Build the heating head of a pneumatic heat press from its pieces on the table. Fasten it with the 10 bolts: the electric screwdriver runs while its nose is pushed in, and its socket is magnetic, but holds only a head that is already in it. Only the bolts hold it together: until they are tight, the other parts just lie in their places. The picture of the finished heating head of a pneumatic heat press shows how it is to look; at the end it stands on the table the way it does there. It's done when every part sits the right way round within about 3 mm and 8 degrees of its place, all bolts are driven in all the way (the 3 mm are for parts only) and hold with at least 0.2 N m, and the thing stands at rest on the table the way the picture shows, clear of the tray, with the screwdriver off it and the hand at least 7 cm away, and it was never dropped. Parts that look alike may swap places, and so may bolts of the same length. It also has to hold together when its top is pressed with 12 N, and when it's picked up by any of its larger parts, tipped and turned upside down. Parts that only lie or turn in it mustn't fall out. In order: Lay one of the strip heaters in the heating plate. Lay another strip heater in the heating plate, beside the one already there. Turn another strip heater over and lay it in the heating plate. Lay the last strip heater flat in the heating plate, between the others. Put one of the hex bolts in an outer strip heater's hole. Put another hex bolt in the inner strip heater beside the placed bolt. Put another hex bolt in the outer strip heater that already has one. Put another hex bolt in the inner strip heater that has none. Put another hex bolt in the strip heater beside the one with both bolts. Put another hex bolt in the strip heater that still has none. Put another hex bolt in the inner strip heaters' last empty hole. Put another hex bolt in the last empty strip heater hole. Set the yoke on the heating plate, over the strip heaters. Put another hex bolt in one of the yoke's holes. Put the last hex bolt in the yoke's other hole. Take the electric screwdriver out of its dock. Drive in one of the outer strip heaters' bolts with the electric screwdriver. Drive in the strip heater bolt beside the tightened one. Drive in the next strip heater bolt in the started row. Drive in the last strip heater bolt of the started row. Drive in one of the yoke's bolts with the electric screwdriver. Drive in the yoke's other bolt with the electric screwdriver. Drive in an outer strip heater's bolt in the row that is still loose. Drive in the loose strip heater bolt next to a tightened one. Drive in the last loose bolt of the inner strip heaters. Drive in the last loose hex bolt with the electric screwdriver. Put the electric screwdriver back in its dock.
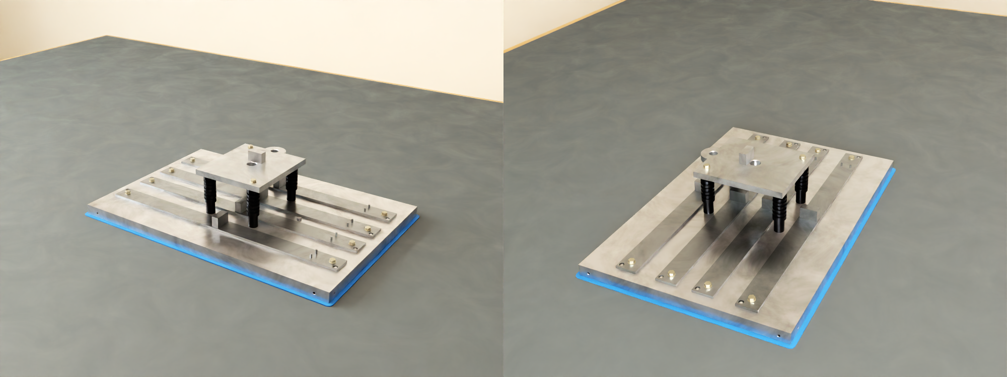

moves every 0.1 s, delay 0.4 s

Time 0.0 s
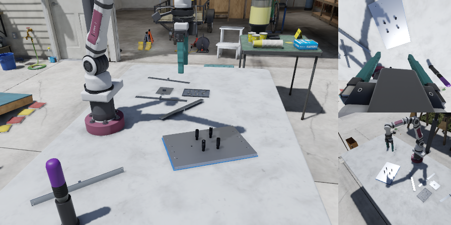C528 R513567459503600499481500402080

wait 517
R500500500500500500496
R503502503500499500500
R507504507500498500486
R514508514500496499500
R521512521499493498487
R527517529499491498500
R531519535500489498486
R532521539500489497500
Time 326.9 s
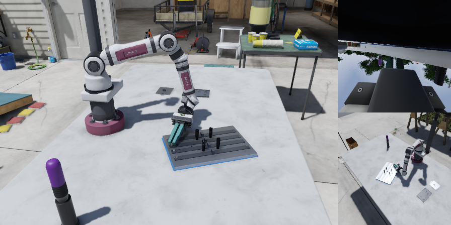C528 R502643461465531412593500463006

hold
hold
hold
R500501500
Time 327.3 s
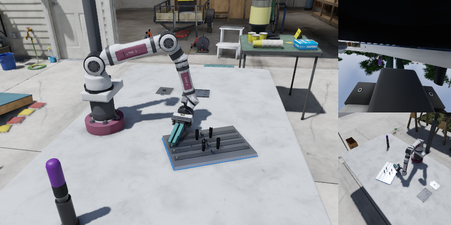C528 R502643461465531412593500463006

R500502500
R500502500
R500502499500500500514
R500501499500500500508
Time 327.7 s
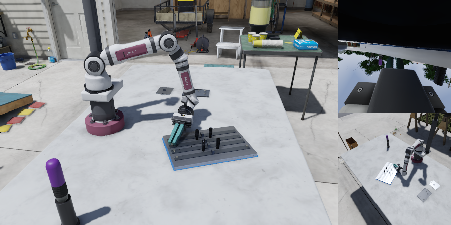C528 R502643461465531412593500463006

hold
hold
hold
hold
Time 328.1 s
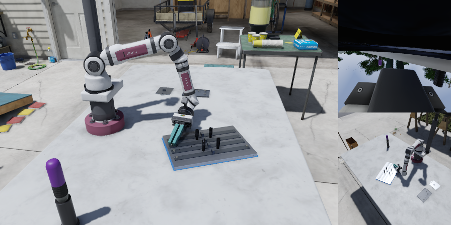C528 R502643461465531412593500463006

hold
hold
hold
hold
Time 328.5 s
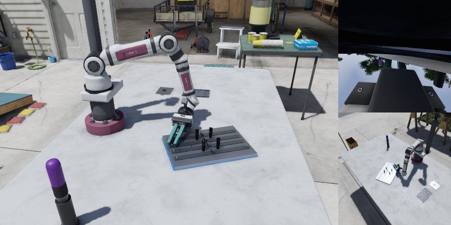C528 R502643461465531412593500463014

hold
hold
hold
hold
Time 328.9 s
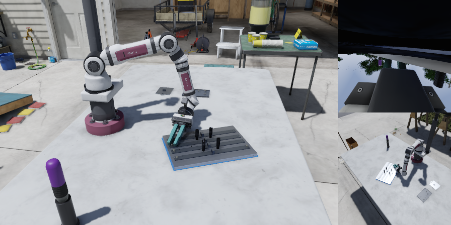C528 R502643461465531412593500463014

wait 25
R500498501
R500494501
R503488502502499500500
R508481505504497500500
R515475512507494501500
R523473520510490502500
R531476528514486504500
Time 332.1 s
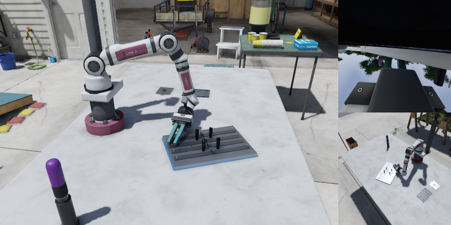C528 R502642461465531412593500463014

R536482535517483505500
R538489542518482506500
R537494546519481506500
R534498548519480507500
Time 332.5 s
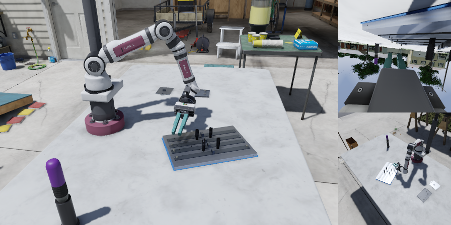C528 R506634465470537412595503469014

R530500550519479507500
R527502553518479507500
R524504555517479508500
R521505556517479509500
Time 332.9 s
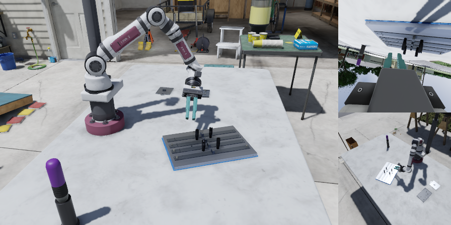C528 R521627482488556418599515496014

R518506557517479509500
R514508558516479509500
R510509560516479509500
R506510561515480510500
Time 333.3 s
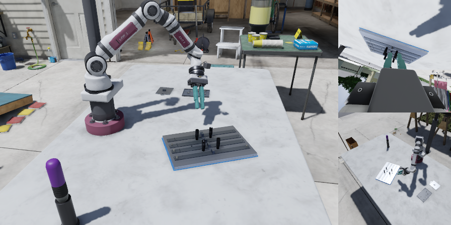C528 R532627507504577436591524534014

R503509560515480510500
R500510559514479510500
R498509559514479510500
R494510559514480510500
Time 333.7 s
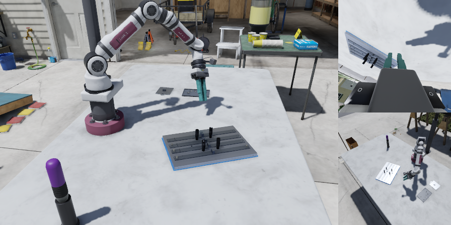C528 R537629532508590456573525564014

R491509560513481510500
R488509560513481510500
R484509560512481510500
R483509554511482510500
